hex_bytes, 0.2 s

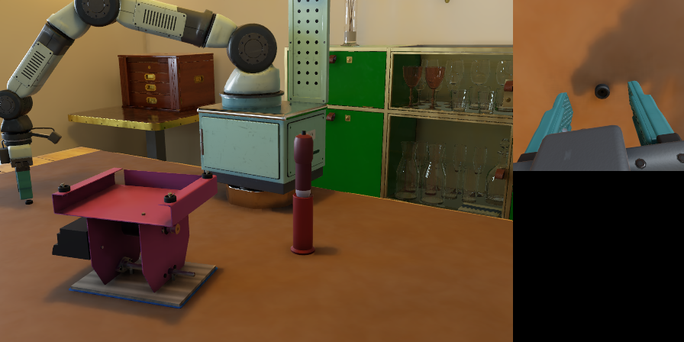R -599 380 1266, 0 100 0, -47 0 88, 64. Camera 417, 0 26 97, 100 2 0

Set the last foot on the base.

7F87F88168008007FF515
